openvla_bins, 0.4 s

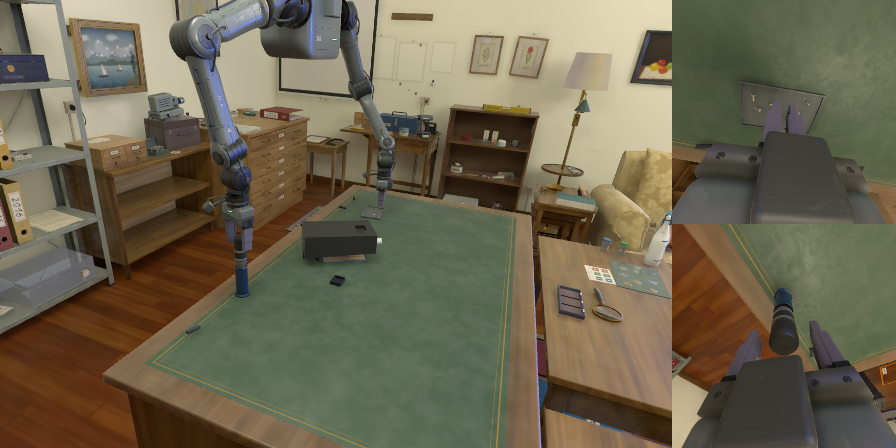R -295 55 1257, -5 92 39, 73 30 -61, 70. L 219 -104 2005, -5 92 39, -26 37 -89, 10. Base. Camera 750, 5 -92 -40

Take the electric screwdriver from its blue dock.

128 156 142 128 128 128 189 128 128 128 128 128 128 28 128 128 128
